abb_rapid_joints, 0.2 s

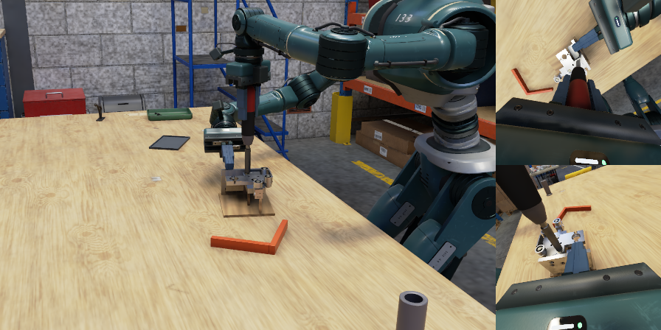R joints 50 14 -57 60 114 -58 99, 527 70 844, -6 93 -37, 100 6 0, 0. L joints 89 27 -82 91 -91 97 21, 484 92 975, 0 -1 -100, -68 -74 0, 31. Torso joints 369. Base. Camera 585 1378 1267, -7 -95 -31, -100 7 1
T_ROB_R: MoveAbsJ [49.6,13.8,-57.2,60.0,113.6,-58.3,99.0], vmax, fine, tool0;
T_ROB_R: g_MoveTo 0.0;
T_ROB_L: MoveAbsJ [89.1,26.8,-81.9,90.7,-90.5,97.5,21.4], vmax, fine, tool0;
T_ROB_L: g_MoveTo 31.0;
Set_torso [369.2];
Set_base [0.0,0.0,0.0];

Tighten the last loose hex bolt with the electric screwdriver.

T_ROB_R: MoveAbsJ [49.7,13.8,-57.2,59.9,113.6,-58.3,99.0], vmax, fine, tool0;
T_ROB_L: MoveAbsJ [88.7,26.9,-82.1,90.7,-90.7,97.1,21.3], vmax, fine, tool0;
T_ROB_L: g_MoveTo 0.2;
